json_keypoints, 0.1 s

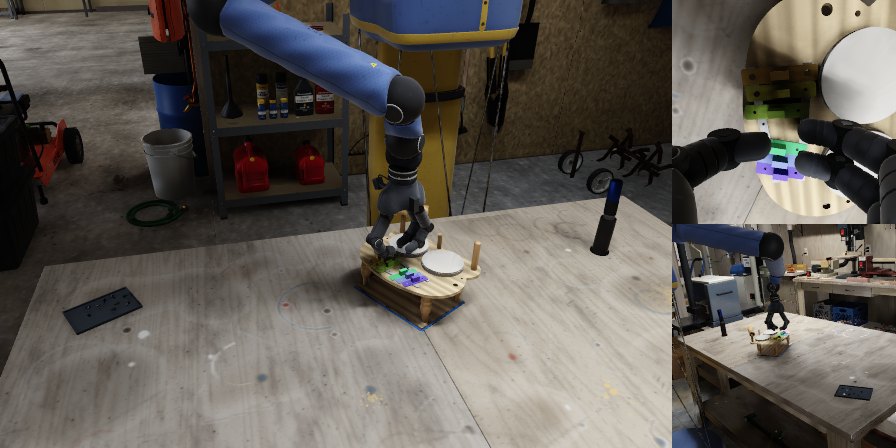R 642 -332 135, 0 0 -100, -35 94 0, 20, tips 0 -22 158, 15 20 160, -15 20 160. Base. Camera 1607 -702 793, -84 20 -50, 23 97 0
{"arm": {"points": [641.8, -332.2, 254.6, 648.7, -350.5, 134.5, 634.9, -313.0, 134.6], "thumb": [0.0, -22.1, 158.5], "index": [15.2, 20.4, 159.9], "middle": [-15.2, 20.4, 160.0]}, "base": [0.0, 0.0, 0.000]}

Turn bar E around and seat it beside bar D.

{"arm": {"points": [641.7, -334.0, 252.0, 648.1, -353.0, 131.9, 635.2, -313.8, 132.1], "thumb": [0.0, -23.1, 158.5], "index": [15.2, 20.5, 159.8], "middle": [-15.2, 21.4, 160.0]}}
